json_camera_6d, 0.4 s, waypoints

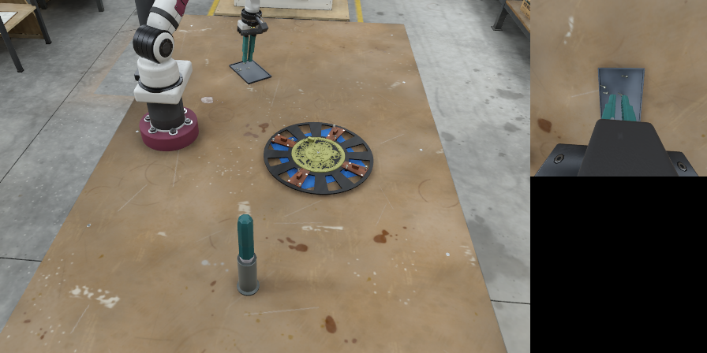R -64 -426 1542, -11 72 69, 89 -23 39, 10. Camera 1563, 0 -72 -69
{"arm": {"position": [-0.064, -0.426, 1.542], "rotation": [-0.431, -0.657, 0.618, 0.895, -0.225, 0.385], "gripper": 0.010}}

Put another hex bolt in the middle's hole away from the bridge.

{"arm": {"position": [-0.065, -0.431, 1.538], "rotation": [-0.848, -0.445, 0.287, 0.509, -0.536, 0.674], "gripper": 0.010}}
